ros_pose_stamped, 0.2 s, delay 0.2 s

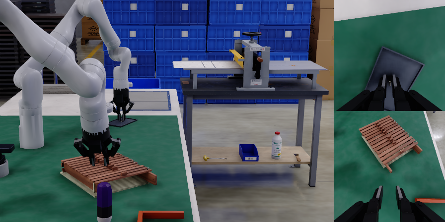R 415 -317 171, 0 50 -87, 100 0 0, 28. L 409 711 29, 0 0 -100, 99 -12 0, 11. Camera 585 -1731 669, 2 97 -24, 100 -2 0
right_pose: {position: {x: 0.4155, y: -0.3167, z: 0.1709}, orientation: {x: -0.683, y: -0.682, z: -0.183, w: 0.184}}
right_gripper: {position: 0.0281}
left_pose: {position: {x: 0.4089, y: 0.7106, z: 0.0294}, orientation: {x: 0.749, y: 0.662, z: 0.000, w: 0.000}}
left_gripper: {position: 0.0110}

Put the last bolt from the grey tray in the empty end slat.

left_pose: {position: {x: 0.4105, y: 0.7107, z: 0.0272}, orientation: {x: 0.749, y: 0.662, z: 0.001, w: 0.000}}
left_gripper: {position: 0.0050}
